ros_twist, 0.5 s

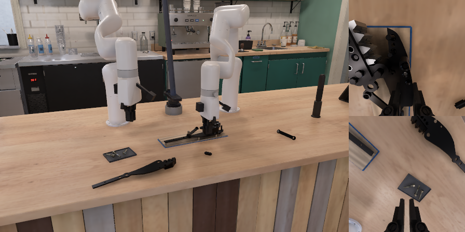R 449 -321 929, 0 0 -100, 76 -65 0, 8. L 417 23 818, 0 -3 -100, 100 8 0, 18. Camera 1464 -474 1268, -90 29 -32, 31 95 -1

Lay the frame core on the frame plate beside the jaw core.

right_twist: {linear: {x: 0.000, y: 0.000, z: 0.000}, angular: {x: 0.00, y: 0.00, z: 0.00}}
right_gripper: {position: 0.009}
left_twist: {linear: {x: -0.001, y: 0.000, z: -0.017}, angular: {x: 0.00, y: 0.00, z: 0.00}}
left_gripper: {position: 0.006}
